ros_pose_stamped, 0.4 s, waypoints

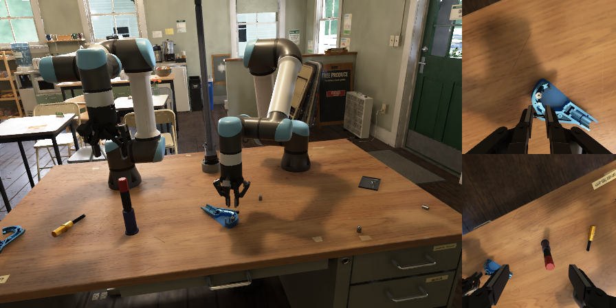R 553 -330 331, 1 0 -100, -42 -91 -1, 85. L 494 37 94, 1 -1 -100, -34 -94 1, 19. Camera 1472 -83 659, -92 12 -37, 14 99 -4
right_pose: {position: {x: 0.5527, y: -0.3298, z: 0.3309}, orientation: {x: -0.976, y: 0.216, z: -0.004, w: 0.002}}
right_gripper: {position: 0.0852}
left_pose: {position: {x: 0.4938, y: 0.0367, z: 0.0945}, orientation: {x: 0.985, y: -0.171, z: 0.005, w: 0.005}}
left_gripper: {position: 0.0190}

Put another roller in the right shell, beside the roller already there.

right_pose: {position: {x: 0.5527, y: -0.3297, z: 0.3309}, orientation: {x: -0.976, y: 0.216, z: -0.004, w: 0.002}}
left_pose: {position: {x: 0.5146, y: 0.1815, z: 0.1167}, orientation: {x: 0.990, y: -0.102, z: -0.098, w: 0.028}}
left_gripper: {position: 0.0250}
